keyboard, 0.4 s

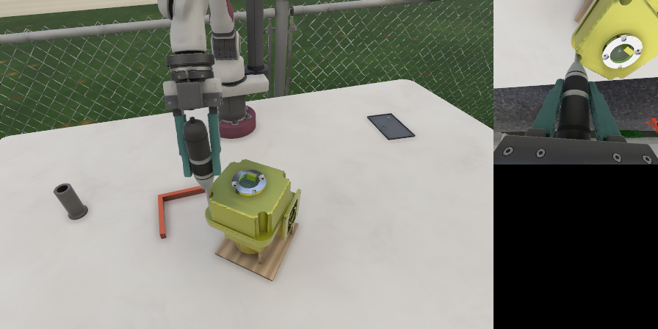R -84 297 338, 3 91 -42, 100 -2 2, 36. Camera 561, -2 65 76, 100 4 0

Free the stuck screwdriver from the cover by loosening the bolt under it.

> d1 f4 x36
